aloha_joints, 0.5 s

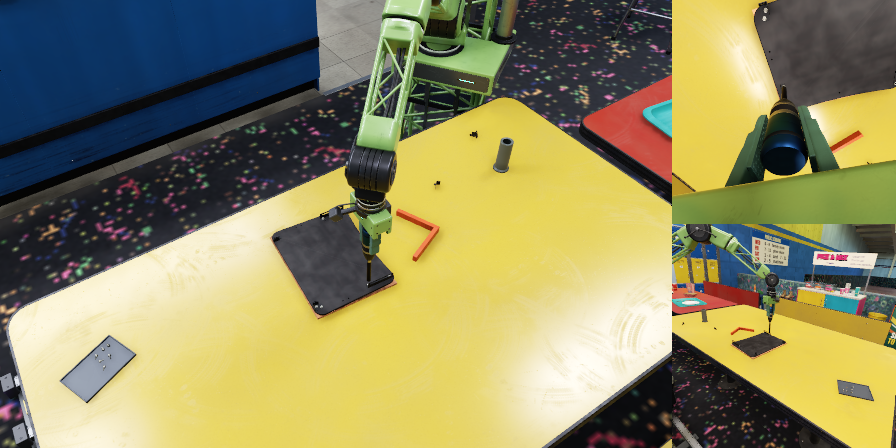R joints -8 52 73 -1 55 47, 1028 141 930, 1 -1 -100, -62 -79 0, 36. Torso joints 630. Base. Camera 1854 472 1971, -61 -31 -73, -42 91 -3
[-0.148, 0.909, 1.272, -0.012, 0.952, 0.818, 0.35, 0.630, 0.000, 0.000, 0.000]

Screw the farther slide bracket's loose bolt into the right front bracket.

[-0.147, 0.919, 1.277, -0.012, 0.936, 0.818, 0.00, 0.630, 0.000, 0.000, 0.000]
